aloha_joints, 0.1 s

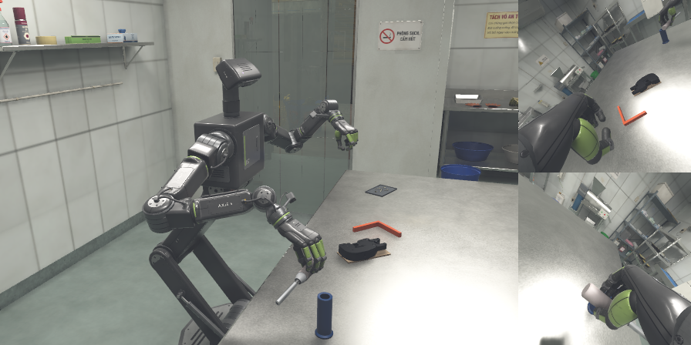R joints -14 69 14 119 40 -60 43, 450 -444 154, 20 -6 -98, 95 -24 21, 24, tips 15 24 124, 21 63 125, 4 63 125, -12 62 121, -28 60 109. L joints 18 62 14 123 89 -83 -6, 402 301 285, 16 -14 -98, -75 63 -21, 4, tips 18 -33 107, 18 -61 108, 6 -43 74, -10 -40 66, -21 -39 60. Torso joints 394. Base. Camera 706 -1468 749, -35 89 -30, 93 36 -2
[0.314, 1.081, 0.247, 2.150, 1.553, -1.451, -0.111, 0.04, 0.018, -0.033, 0.107, 0.018, -0.061, 0.108, 0.006, -0.043, 0.074, -0.010, -0.040, 0.066, -0.021, -0.039, 0.060, -0.252, 1.213, 0.253, 2.086, 0.706, -1.055, 0.757, 0.25, 0.015, 0.024, 0.124, 0.021, 0.063, 0.125, 0.004, 0.063, 0.125, -0.012, 0.062, 0.121, -0.028, 0.060, 0.109, 0.394, 0.000, 0.000, 0.000]

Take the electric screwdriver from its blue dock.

[0.313, 1.081, 0.248, 2.151, 1.553, -1.451, -0.111, 0.04, 0.018, -0.033, 0.107, 0.018, -0.060, 0.107, 0.006, -0.044, 0.074, -0.010, -0.040, 0.066, -0.021, -0.039, 0.059, -0.252, 1.215, 0.253, 2.087, 0.706, -1.057, 0.757, 0.09, 0.016, 0.059, 0.111, 0.020, 0.043, 0.118, 0.004, 0.054, 0.121, -0.012, 0.059, 0.121, -0.028, 0.060, 0.109, 0.394, 0.000, 0.000, 0.000]
